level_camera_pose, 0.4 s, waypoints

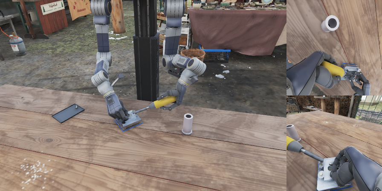R -100 627 791, 54 84 4, 8 -1 -100, 0, tips 18 40 106, 19 55 107, 7 45 63, -11 43 56, -22 42 51. L 67 558 808, -95 29 -5, -30 -93 23, 28, tips 16 -25 124, 23 -68 125, 6 -67 125, -11 -43 56, -22 -42 51. Base. Camera 662, -2 54 84, 100 4 0
R475657448554584504508499400000t500500500i500500500m500500500r500500500l500500500 L517639452405529495470407523028t500500500i500500500m500500500r500500500l500500500 B500500500

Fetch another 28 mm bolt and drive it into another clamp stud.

R475657448554584504508500400000t499505498i501495497m500499501 L517639452405529495470407523012t501470489i498516495m500514494l501501501
